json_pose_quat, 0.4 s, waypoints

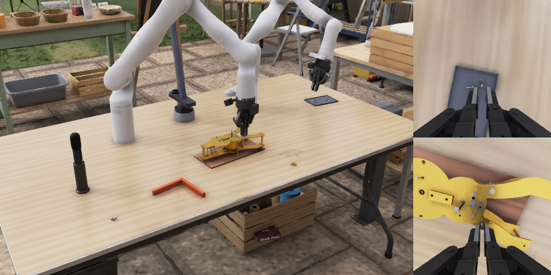R 437 35 105, 0 -1 -100, -32 95 -1, 5. L 159 683 82, 2 -31 -95, -100 -8 0, 10. Camera 1775 -952 876, -77 47 -44, 52 85 -1
{"right": {"position": [0.437, 0.035, 0.105], "rotation": [0.000, -0.164, 0.986, -0.003], "gripper": 0.005}, "left": {"position": [0.159, 0.683, 0.082], "rotation": [0.109, 0.725, -0.670, 0.116], "gripper": 0.010}}

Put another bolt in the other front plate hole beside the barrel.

{"right": {"position": [0.437, 0.035, 0.102], "rotation": [0.000, -0.164, 0.986, -0.002], "gripper": 0.000}}
